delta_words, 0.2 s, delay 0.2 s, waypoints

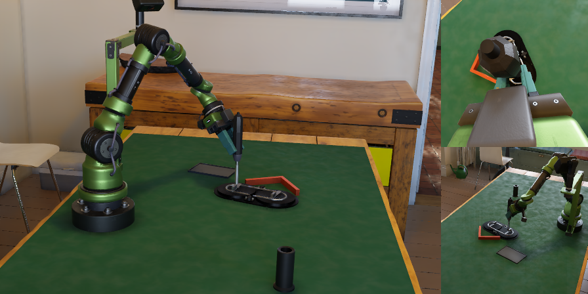R 61 546 1821, 50 76 -41, -63 0 -77, 28. Camera 1449, 1 29 96, 100 -3 0

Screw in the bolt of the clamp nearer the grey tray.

R down 3 tipaway 0 close 28
